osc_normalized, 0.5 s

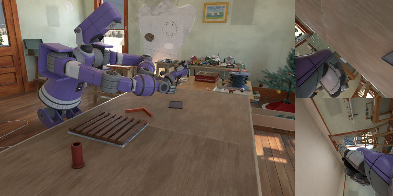R 640 219 1111, -15 67 73, 95 29 -7, 0, tips 67 95 80, 21 35 77, 5 29 62, -11 27 57. L 600 246 921, 62 78 -12, -65 59 48, 0, tips 18 -40 106, 19 -52 108, 7 -45 63, -10 -43 56. Base. Camera 970 -969 1237, -40 87 -29, 90 43 2

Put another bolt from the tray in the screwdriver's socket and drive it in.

[0.000, 0.000, 0.000, 0.000, 0.000, 0.000, 1.00, 0.000, 0.000, 0.000, 0.000, 0.000, 0.000, 0.000, 0.000, 0.000, 0.000, 0.000, 0.000, -0.008, 0.008, 0.007, 0.019, -0.004, 0.028, 1.00, 0.000, 0.000, 0.000, 0.000, 0.000, 0.000, 0.000, 0.000, 0.000, 0.000, 0.000, 0.000, 0.000, 0.000, 0.000]
